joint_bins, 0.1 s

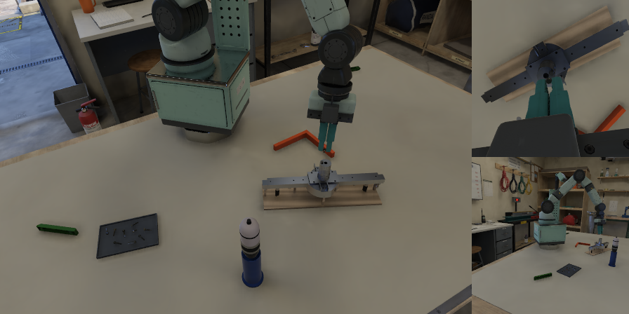R joints -73 39 -6 108 -11 30 78, 208 408 174, 18 1 -98, 2 -100 -1, 6. Camera 798 422 670, -68 -28 -68, -32 94 -7

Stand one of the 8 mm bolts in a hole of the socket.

118 132 123 127 124 125 136 0
